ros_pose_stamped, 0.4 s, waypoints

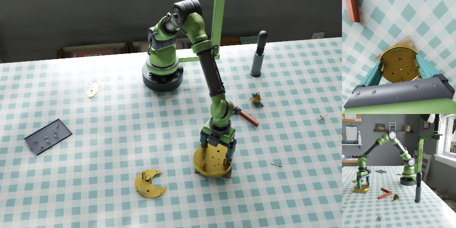R 419 147 807, -3 2 -100, 62 78 0, 90. Camera 1229 -98 1974, -64 7 -76, 11 99 0
pose: {position: {x: 0.4187, y: 0.1466, z: 0.8069}, orientation: {x: -0.329, y: -0.944, z: -0.003, w: 0.015}}
gripper: {position: 0.0900}

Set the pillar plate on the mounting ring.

pose: {position: {x: 0.4203, y: 0.1458, z: 0.8030}, orientation: {x: -0.330, y: -0.944, z: 0.001, w: 0.002}}
gripper: {position: 0.0799}
